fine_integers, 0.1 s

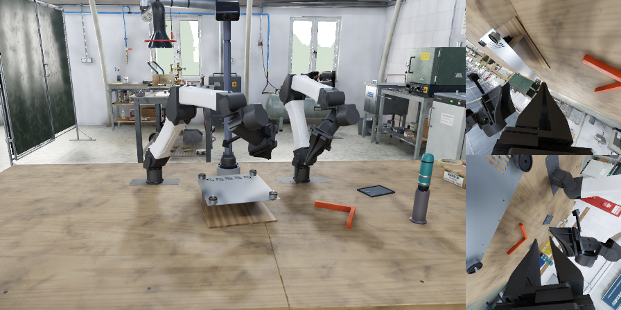R 307 122 182, -37 75 -54, -72 14 68, 23. L 267 264 143, 44 -62 -64, 50 77 -40, 1. Camera 1451 -45 502, -96 4 -27, 4 100 0
30717,12177,18161,-13813,23088,14650,2283,26697,26415,14344,4855,23454,-7588,147

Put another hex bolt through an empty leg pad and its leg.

28562,13391,19337,-14368,22378,16344,2283,25035,23285,15750,5802,22871,-8849,0
